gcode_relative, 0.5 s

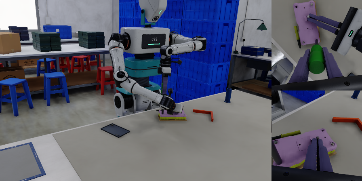R 420 -4 819, -43 74 -52, 87 50 0, 3. L 376 -85 949, 0 0 -100, 87 -50 0, 32. Base. Camera 1428 -1003 1401, -79 53 -31, 55 83 3

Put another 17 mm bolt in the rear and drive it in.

T1 G91 G1 X0.0 Y0.0 Z0.0 A0.0 B0.0 C0.0 S3.3
T2 G91 G1 X-0.2 Y0.1 Z17.8 A0.0 B0.0 C0.0 S0.0
